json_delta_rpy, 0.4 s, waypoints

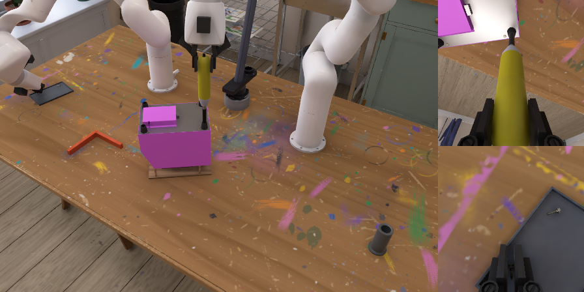R 395 -703 33, -59 -27 -76, -43 90 1, 6. L 380 114 403, 26 13 -96, -50 87 -2, 33. Camera 1132 648 928, -63 -41 -66, -55 84 1

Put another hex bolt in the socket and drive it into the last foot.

{"right": {"position": {"x": -6.1, "y": 0.9, "z": -3.0}, "grip": 0.23}, "left": {"position": {"x": -1.6, "y": 1.3, "z": 0.0}, "rotation": {"roll": 0.5, "pitch": 0.6, "yaw": 0.0}, "grip": 0.00}}
